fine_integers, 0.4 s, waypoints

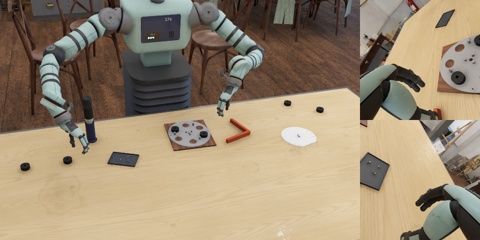R 560 -440 107, 0 1 -100, 79 62 0, 50, tips 13 8 105, 20 70 105, 6 71 105. L 483 182 134, 0 0 -100, -68 73 0, 46, tips 13 -10 105, 20 -68 106, 5 -69 106. Base. Camera 1901 -444 1050, -81 24 -53, 28 96 2
55968,-44039,10717,-13753,-28209,-75,4977,1275,826,10458,1996,7045,10506,569,7081,10526,48308,18230,13377,-11502,29189,29,4626,1264,-981,10482,1970,-6839,10566,537,-6894,10571,0,0,0

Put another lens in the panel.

49427,-49054,5277,-10663,-29557,-8,4991,1283,807,10457,1994,6980,10504,567,7015,10526,51627,26337,16097,-13220,28439,42,4643,1277,-956,10481,1966,-6792,10565,533,-6835,10566,-4,2,0
